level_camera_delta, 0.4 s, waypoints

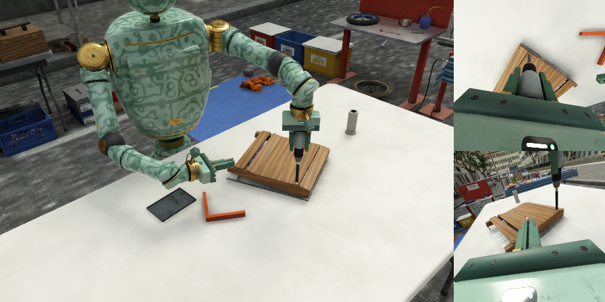R -33 752 1018, 91 11 40, 40 0 -92, 2. L 190 685 995, 0 100 0, -99 0 11, 36. Base. Camera 893, -3 57 82, 100 6 0

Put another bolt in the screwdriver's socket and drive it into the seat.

R500500500500500500498 L473462504500500500490
